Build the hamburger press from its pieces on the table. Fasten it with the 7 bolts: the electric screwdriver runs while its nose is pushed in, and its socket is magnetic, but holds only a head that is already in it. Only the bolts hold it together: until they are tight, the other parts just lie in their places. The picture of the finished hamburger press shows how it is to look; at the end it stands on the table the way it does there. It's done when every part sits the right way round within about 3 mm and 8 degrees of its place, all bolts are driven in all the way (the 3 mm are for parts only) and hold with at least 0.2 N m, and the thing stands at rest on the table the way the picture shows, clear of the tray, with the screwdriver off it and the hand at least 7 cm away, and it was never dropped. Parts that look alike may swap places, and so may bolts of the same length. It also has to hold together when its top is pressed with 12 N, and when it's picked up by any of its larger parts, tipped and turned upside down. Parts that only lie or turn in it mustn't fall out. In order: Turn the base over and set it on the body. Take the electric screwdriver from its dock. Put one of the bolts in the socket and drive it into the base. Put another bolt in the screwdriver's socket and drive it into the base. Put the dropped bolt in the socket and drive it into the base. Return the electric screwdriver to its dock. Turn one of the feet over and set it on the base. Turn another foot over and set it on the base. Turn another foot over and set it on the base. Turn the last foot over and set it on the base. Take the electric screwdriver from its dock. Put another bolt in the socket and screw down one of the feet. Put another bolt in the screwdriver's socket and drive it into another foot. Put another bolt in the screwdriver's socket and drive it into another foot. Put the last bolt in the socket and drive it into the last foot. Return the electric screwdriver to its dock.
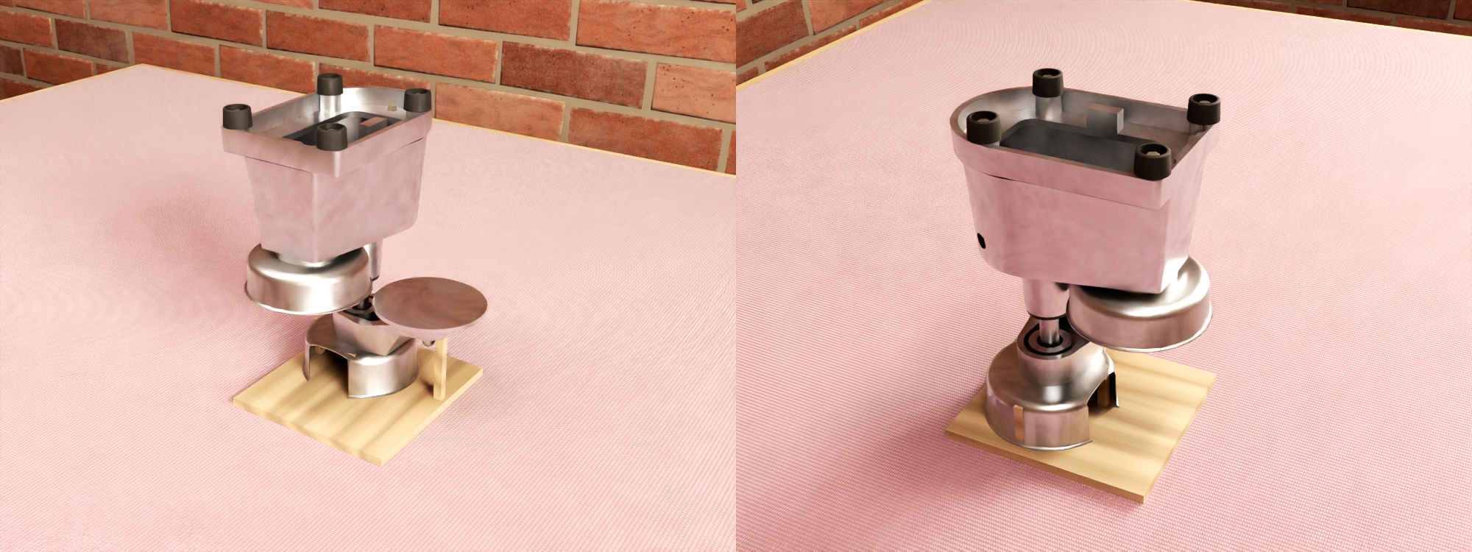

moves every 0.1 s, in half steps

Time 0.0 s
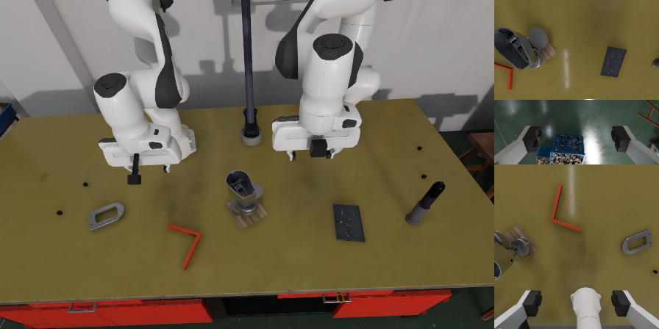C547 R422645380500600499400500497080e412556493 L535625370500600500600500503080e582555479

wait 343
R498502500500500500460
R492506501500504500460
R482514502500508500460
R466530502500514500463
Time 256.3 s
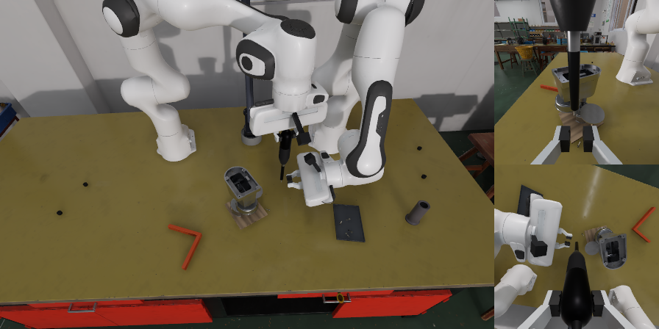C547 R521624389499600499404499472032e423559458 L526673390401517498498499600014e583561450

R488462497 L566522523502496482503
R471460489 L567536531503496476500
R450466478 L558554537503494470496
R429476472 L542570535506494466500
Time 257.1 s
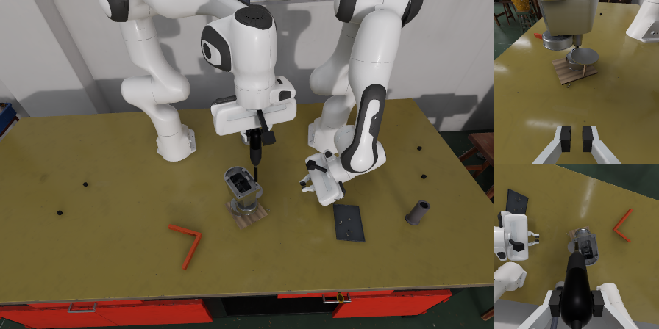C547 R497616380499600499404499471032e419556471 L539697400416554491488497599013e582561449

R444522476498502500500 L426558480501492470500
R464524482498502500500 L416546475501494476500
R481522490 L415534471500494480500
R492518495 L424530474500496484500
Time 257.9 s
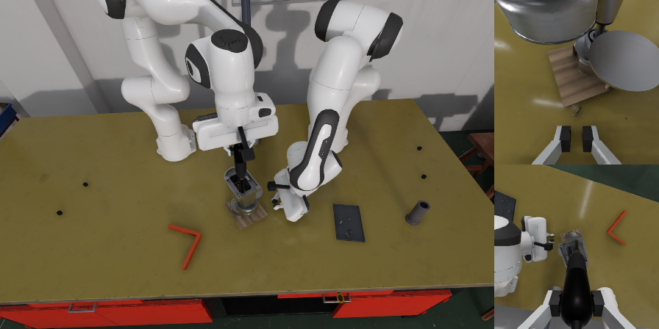C547 R489623376500600499404499472032e417555472 L514712391431571488482499598013e567571435

L492506499
hold
L498500500
hold
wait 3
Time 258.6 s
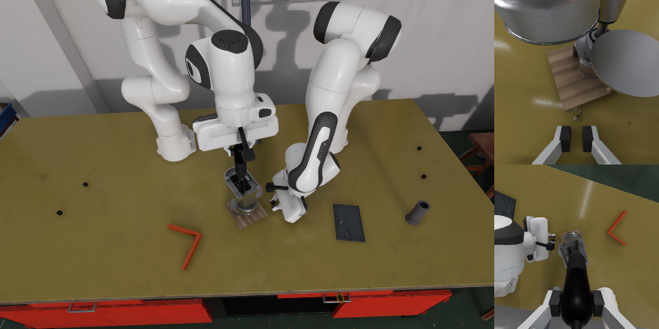C547 R489623376500600499404499472032e418556472 L513713391431571488482500598013e567572434

hold
hold
hold
hold
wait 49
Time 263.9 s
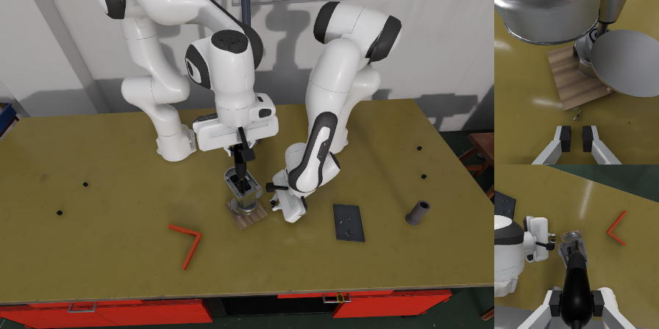C547 R489623376500600499404499472032e418556472 L513713391431571488482500598013e567572434

hold
hold
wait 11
R500500500
R498502500
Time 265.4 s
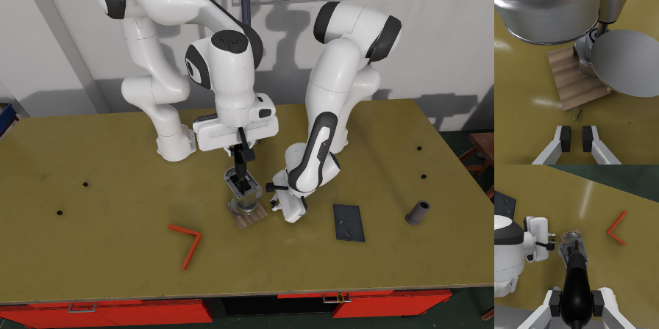C547 R489624376500600499404499472032e418556472 L513713391431571488482500598013e567572434

R498502498
R500504498
R500504500
R500504500
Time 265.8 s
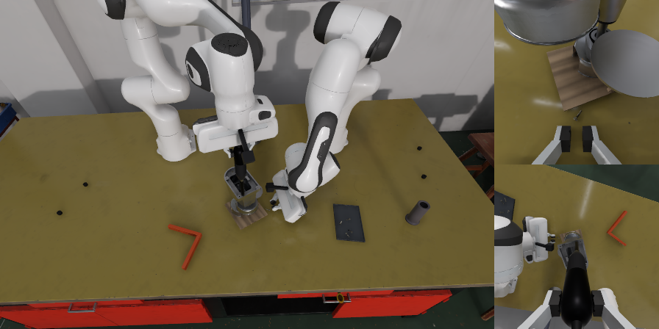C547 R488625375500600499404500472032e418556472 L513713391431571488482500598013e567572434

R500502500
hold
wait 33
R500500500
R500502500
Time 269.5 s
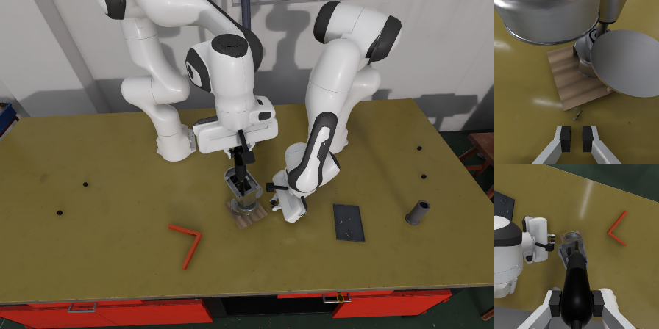C547 R488625375500600499404499472032e418556472 L513713391431571488482500598013e567572434

R500504500
R500506500
R500508500
R500508500
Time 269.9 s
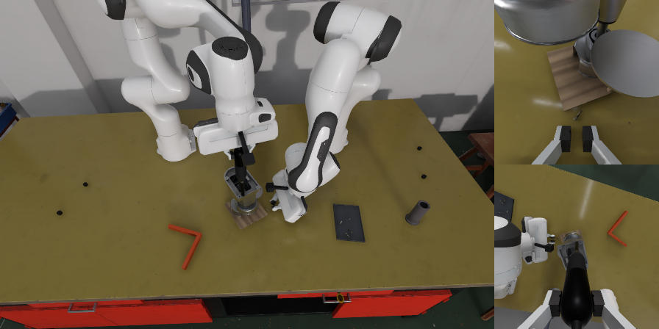C547 R489626375500600499404500472032e418556471 L513713391431571488482500598013e567572434

R500512500
R500512502
hold
R500508500
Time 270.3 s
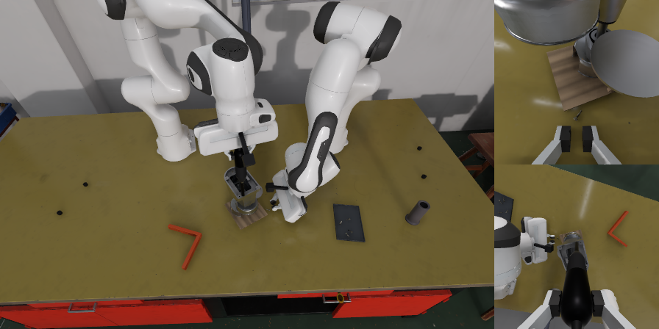C547 R489627375500600498404499472032e418556471 L513713391431571488482500598013e567572434

hold
hold
hold
hold
